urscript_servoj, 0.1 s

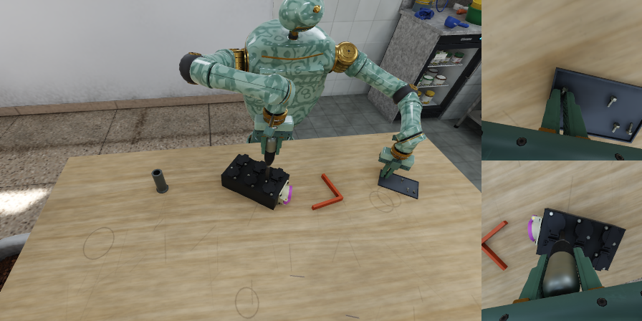R joints 127 33 -102 91 -108 109 31, 554 -162 247, 5 -1 -100, -16 -99 0, 34. L joints 66 57 -58 96 107 -111 34, 519 357 19, -1 0 -100, 57 82 -1, 6. Torso joints 220. Base. Camera 1116 -328 797, -69 8 -72, 12 99 1
servoj([2.2137, 0.5674, -1.7813, 1.5883, -1.8824, 1.9001, 0.5408]) # right
rq_move(175) # right
servoj([1.1443, 0.9999, -1.0120, 1.6734, 1.8652, -1.9323, 0.5938]) # left
rq_move(240) # left
set_torso([0.220])
set_base([0.000, 0.000, 0.0000])

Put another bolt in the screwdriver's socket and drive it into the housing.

servoj([2.2151, 0.5663, -1.7809, 1.5865, -1.8816, 1.9018, 0.5394]) # right
rq_move(198) # right
servoj([1.1394, 0.9999, -1.0129, 1.6738, 1.8515, -1.9274, 0.5919]) # left
rq_move(231) # left
